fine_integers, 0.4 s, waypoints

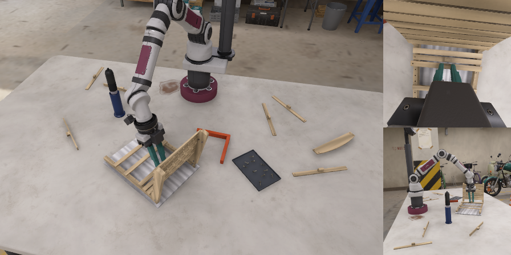R 479 -32 60, 13 23 -96, 89 -47 0, 17. Camera 993 191 765, -69 -16 -70, -22 98 -1
47866,-3163,6049,-25573,-15451,-3442,1719

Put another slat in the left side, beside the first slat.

47948,-3231,5753,-25591,-15446,-3460,1410
